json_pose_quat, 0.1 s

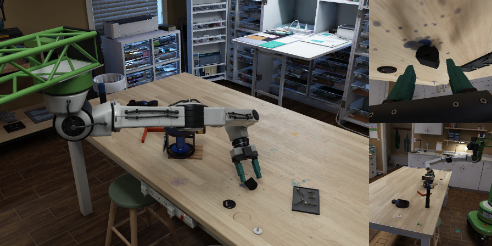R 821 -378 47, -42 -53 -74, 78 -62 0, 58. Base. Camera -349 -825 896, 76 48 -44, 53 -85 -2
{"arm": {"position": [0.821, -0.378, 0.047], "rotation": [0.157, 0.839, 0.407, -0.324], "gripper": 0.058}, "base": [0.000, 0.000, 0.000]}

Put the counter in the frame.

{"arm": {"position": [0.822, -0.377, 0.039], "gripper": 0.051}}
